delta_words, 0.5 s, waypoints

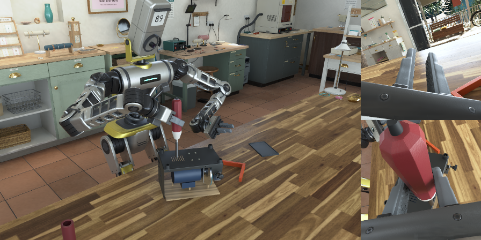R -11 431 1041, 63 56 53, 65 -1 -76, 34. L 239 611 1390, 74 -22 -64, -46 54 -71, 17. Base. Camera 1531, 0 38 93, 100 0 0

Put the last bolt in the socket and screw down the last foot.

R left 22 down 16 near 16 tipaway 0 close 10 L down 1 tipaway 0 B500500500
